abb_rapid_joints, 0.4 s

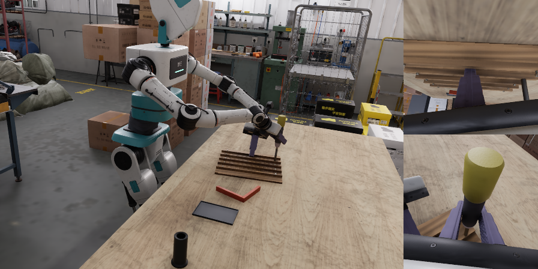R joints 62 15 -66 64 -102 41 -24, 658 65 127, 41 68 -60, 85 -52 0, 30. L joints 59 35 -80 71 116 -49 120, 532 53 27, 6 -75 -66, 96 23 -17, 0. Torso joints 355. Base. Camera 757 -1479 678, -29 89 -35, 94 33 7
T_ROB_R: MoveAbsJ [62.1,14.9,-66.1,64.3,-102.2,41.1,-23.7], vmax, fine, tool0;
T_ROB_R: g_MoveTo 30.4;
T_ROB_L: MoveAbsJ [58.9,35.1,-79.9,71.3,116.5,-49.1,120.4], vmax, fine, tool0;
T_ROB_L: g_MoveTo 0.0;
Set_torso [355.1];
Set_base [0.0,0.0,0.0];

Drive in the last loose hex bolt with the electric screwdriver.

T_ROB_R: MoveAbsJ [63.6,14.6,-66.7,66.1,-104.1,42.2,-19.7], vmax, fine, tool0;
T_ROB_R: g_MoveTo 0.0;
T_ROB_L: MoveAbsJ [58.6,34.5,-80.9,70.3,115.6,-49.3,120.7], vmax, fine, tool0;
Set_base [-0.1,0.0,0.0];
